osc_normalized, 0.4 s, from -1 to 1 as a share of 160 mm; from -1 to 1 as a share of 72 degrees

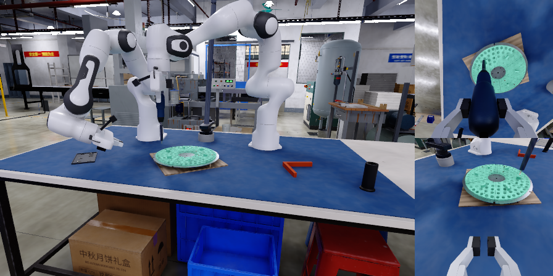R 505 -276 95, -52 74 -43, 82 57 0, 10. L 486 -86 295, 0 0 -100, -97 -25 0, 36. Camera 1406 326 380, -95 -21 -24, -22 97 1

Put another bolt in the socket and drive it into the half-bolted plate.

[-0.053, -0.256, -0.031, -0.132, -0.115, 0.132, 0.76, -0.010, 0.526, -0.157, 0.000, 0.000, 0.000, 0.33]
